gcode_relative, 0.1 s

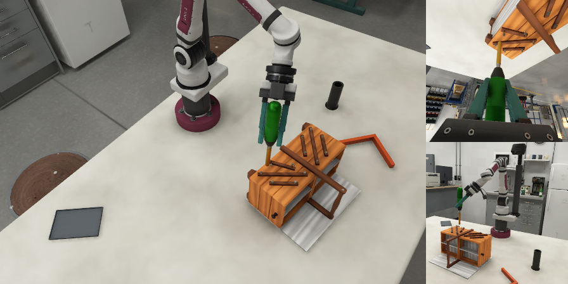R 401 -152 298, 29 -61 -74, 90 43 0, 32. Camera 645 -603 921, -44 45 -78, 77 64 -6

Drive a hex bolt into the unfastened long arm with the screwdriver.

G91 G1 X0.0 Y-6.4 Z-1.3 A-0.2 B0.0 C-1.2 S1.4
